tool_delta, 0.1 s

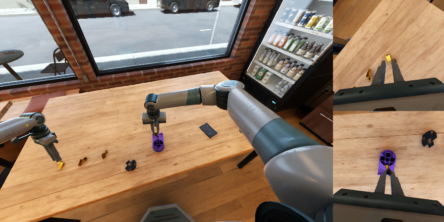R -67 668 446, 0 100 0, -100 0 -9, 16. L -630 706 289, 6 94 -35, -93 18 33, 21. Base. Camera 772, 0 73 69, 100 0 0

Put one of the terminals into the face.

R500500500500500500485 L515540512494507465500 B500500500
